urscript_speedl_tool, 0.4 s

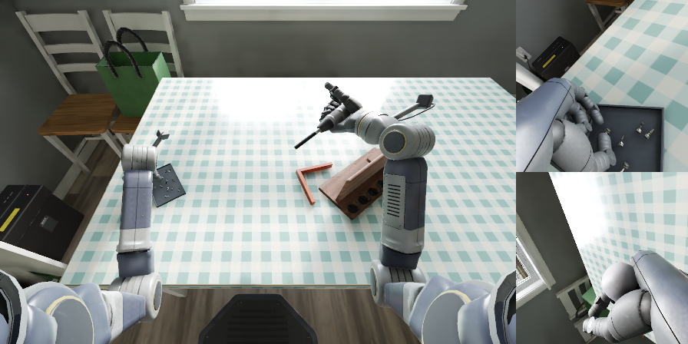R 183 322 497, -59 -27 76, 16 89 43, 2, tips 15 21 127, 20 32 115, 6 43 77, -10 38 75, -22 36 74. L -350 589 412, 12 98 14, 91 -5 -40, 3, tips 18 -34 106, 18 -61 108, 7 -43 74, -10 -41 66, -21 -39 60. Base. Head 0 53. Camera 596, 0 80 60, 100 0 0

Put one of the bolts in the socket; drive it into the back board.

speedl(in_tool([0.000, 0.000, 0.000, 0.00, 0.00, 0.00]), a=5) # right
rq_move(255) # right
set_thumb([0.000, 0.000, 0.000]) # right
set_index([0.000, 0.000, 0.000]) # right
set_middle([0.000, 0.000, 0.000]) # right
set_ring([0.000, 0.000, 0.000]) # right
set_little([0.000, 0.000, 0.000]) # right
speedl(in_tool([-0.003, 0.002, 0.018, -0.06, 0.01, -0.06]), a=5) # left
rq_move(245) # left
set_thumb([0.000, 0.000, 0.000]) # left
set_index([0.000, 0.000, 0.000]) # left
set_middle([0.000, 0.000, 0.000]) # left
set_ring([0.000, 0.000, 0.000]) # left
set_little([0.000, 0.000, 0.000]) # left
set_base([0.000, 0.000, 0.000])
set_head([0.00, 0.00])
